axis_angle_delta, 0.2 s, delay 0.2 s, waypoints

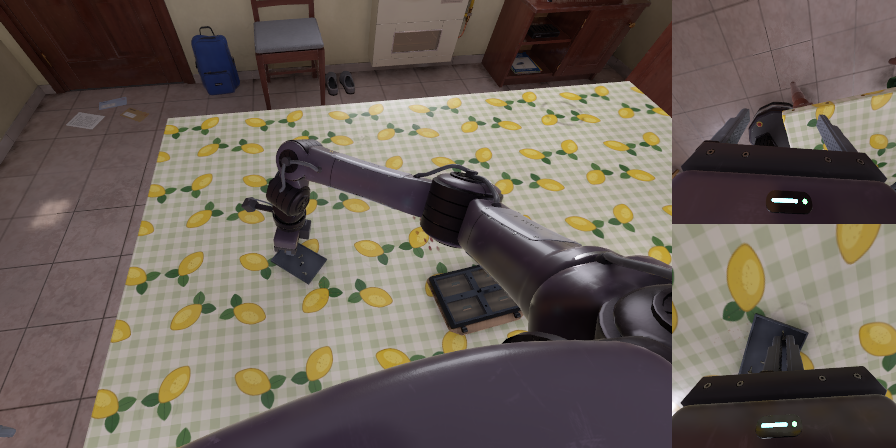R 538 -59 16, 4 8 -100, 89 -46 0, 6. L 263 459 131, 0 0 -100, 86 -51 1, 98. Base. Head -20 55. Camera 122 -22 698, 54 -20 -82, -34 -94 0

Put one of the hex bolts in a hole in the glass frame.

right position: -0.1 0.0 0.4; rotation: 0.56 -0.34 0.76 0.5; gripper: 0.5
left position: 0.0 0.0 0.0
base: 0.0 0.0 0.0
head: 0.7 0.0
